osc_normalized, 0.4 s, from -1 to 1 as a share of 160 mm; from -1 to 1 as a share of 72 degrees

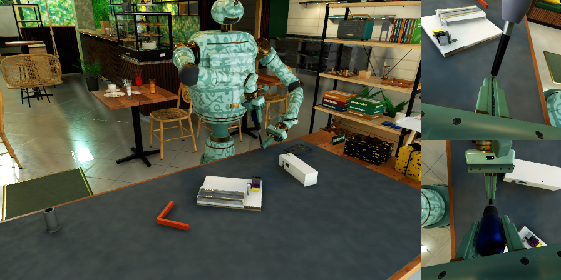R 351 -13 1033, -1 29 -96, 97 22 6, 35. L 350 49 876, 1 -84 -55, -100 -2 0, 2. Base. Camera 1427 -906 1505, -79 47 -39, 51 86 0

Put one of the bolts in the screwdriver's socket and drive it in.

[0.000, 0.000, 0.000, 0.000, 0.000, 0.000, 0.56, -0.002, -0.012, 0.020, 0.000, 0.000, 0.000, 1.00, 0.000, 0.000, 0.000]
